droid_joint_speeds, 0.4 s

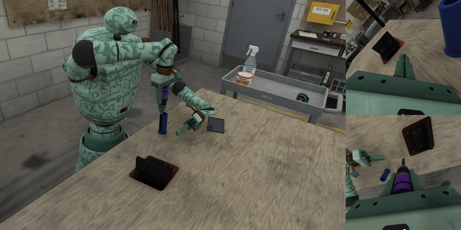R joints 140 32 -109 97 154 -107 97, 506 -148 287, 0 0 -100, -7 -100 0, 35. L joints 58 14 -44 68 134 -91 77, 538 -26 67, -26 -91 -33, -53 42 -73, 3. Torso joints 217. Base. Camera 1030 -970 784, -43 75 -50, 84 53 9

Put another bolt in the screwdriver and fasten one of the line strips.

[-0.03, -0.02, -0.03, 0.04, -0.07, 0.09, 0.10, 0.77, -0.12, -0.22, -0.11, -0.19, 0.43, 0.26, 0.87, 1.00, 0.000, 0.000, 0.000, 0.000]
